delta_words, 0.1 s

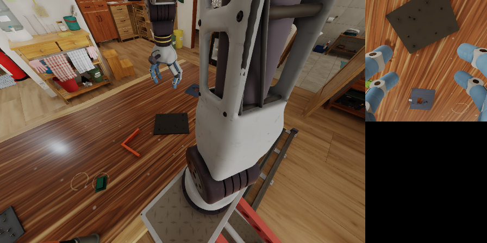R -72 303 497, -2 100 2, -92 -3 39, 74, tips 18 -46 147, 18 44 147, -18 44 147, -18 -44 147. Base. Head -45 50. Camera 1376, 0 77 64, 100 0 0

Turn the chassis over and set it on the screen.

R right 43 down 17 away 27 cw 14 open 5t500499500i500504500m500504500r500496500 E500500
